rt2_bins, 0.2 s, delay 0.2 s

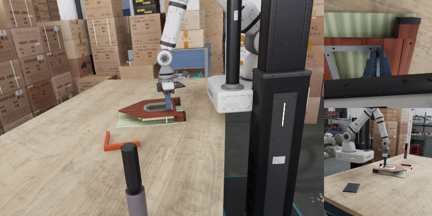R 19 415 55, -3 0 -100, -99 -17 3, 6. Base. Camera -1004 390 427, 94 5 -34, 2 -100 -8

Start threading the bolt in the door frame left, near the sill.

0 128 129 128 128 126 138 207 128 128 128
